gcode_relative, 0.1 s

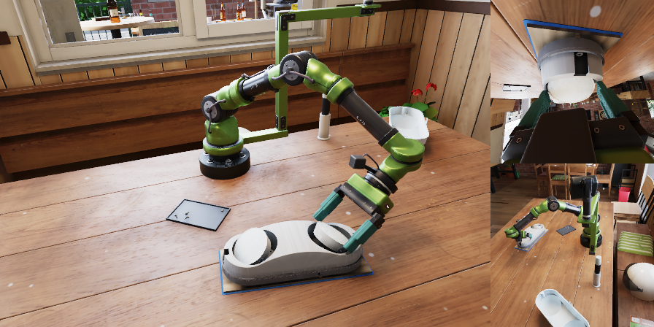R 487 123 77, 8 -76 -64, 99 16 -7, 91. Camera 967 -203 556, -84 24 -49, 30 95 -5

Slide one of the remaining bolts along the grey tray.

G91 G1 X0.0 Y1.4 Z2.0 A0.0 B0.0 C0.0 S94.0
